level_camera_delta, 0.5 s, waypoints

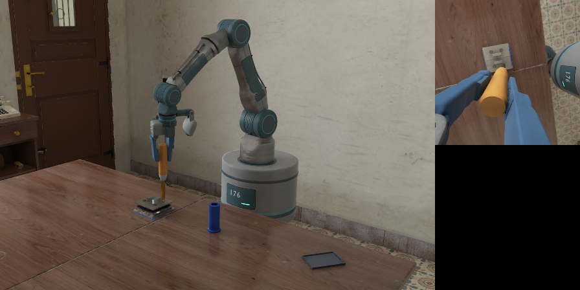R -183 519 1692, -3 99 14, 92 -2 39, 32. Base. Camera 1505, 0 27 96, 100 -1 0

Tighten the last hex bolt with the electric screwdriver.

R500505501500500500468 B500500499
